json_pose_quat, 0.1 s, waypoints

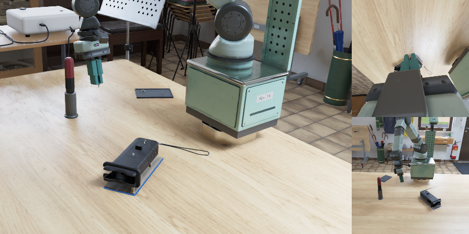R 390 -204 955, -4 19 -98, -99 -13 2, 6. Camera 1019 914 1405, -59 -70 -40, -78 63 6
{"arm": {"position": [0.390, -0.204, 0.955], "rotation": [0.057, -0.748, 0.657, 0.077], "gripper": 0.006}}

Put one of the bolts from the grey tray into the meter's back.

{"arm": {"position": [0.413, -0.150, 0.955], "rotation": [0.087, -0.673, 0.729, 0.087], "gripper": 0.000}}
